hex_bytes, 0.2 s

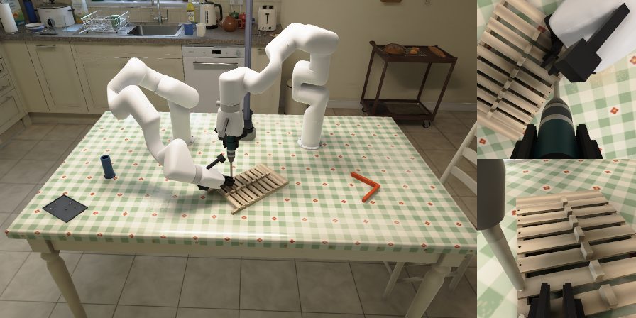R -40 847 1070, 78 50 39, 44 0 -90, 11. L -27 688 1116, 0 100 0, -95 0 30, 34. Camera 891, 0 57 82, 100 -1 0

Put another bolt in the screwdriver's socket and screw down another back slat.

800800800800800800E058007FD799800800800FEF
